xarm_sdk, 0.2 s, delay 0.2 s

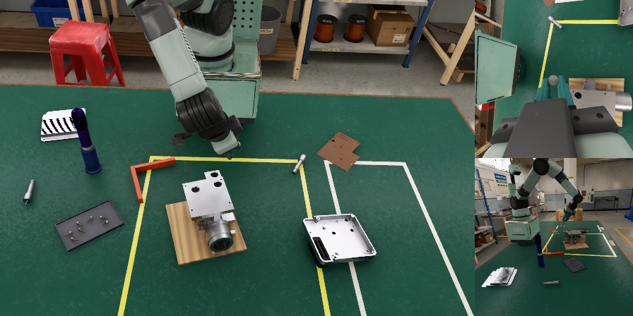R 371 44 214, -48 31 -82, 85 39 -35, 19. Camera 1090 14 869, -72 4 -70, 1 100 5
arm.set_servo_cartesian([370.6, 44.4, 214.2, -156.6, -27.0, 103.4])
arm.set_gripper_position(170)

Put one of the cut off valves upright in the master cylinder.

arm.set_servo_cartesian([380.2, 10.9, 217.2, -177.7, -31.7, 135.7])
arm.set_gripper_position(90)
